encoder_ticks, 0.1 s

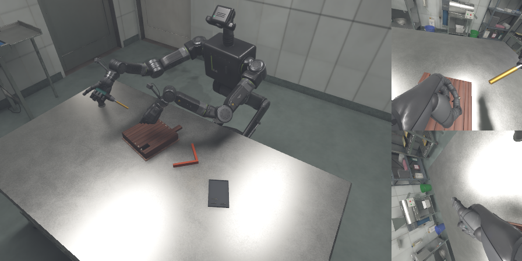R joints 79 20 -26 57 36 -60 145, 827 -249 270, 86 51 2, 27 -43 -86, 0, tips 65 95 80, 22 43 71, 5 42 71, -11 40 70, -29 46 72. L joints 70 3 -45 76 32 -77 88, 656 -79 130, 7 -68 -73, -90 -36 25, 0, tips 17 -40 106, 19 -53 108, 6 -44 65, -10 -42 57, -22 -41 52. Torso joints 190. Base. Camera 1242 891 1059, -53 -51 -68, -70 72 1
2951,2278,1750,2696,2457,1364,3695,0,65,95,80,22,43,71,5,42,71,-11,40,70,-29,46,72,2850,2081,1539,2911,2413,1170,3047,0,17,-40,106,19,-53,108,6,-44,65,-10,-42,57,-22,-41,52,190,0,0,2048

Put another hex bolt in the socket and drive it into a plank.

2902,2284,1732,2789,2416,1345,3784,0,64,95,80,22,45,67,5,43,67,-11,41,66,-29,46,71,2854,2076,1538,2906,2412,1169,3048,0,18,-42,106,20,-48,104,6,-45,65,-11,-42,57,-21,-41,52,189,0,0,2048
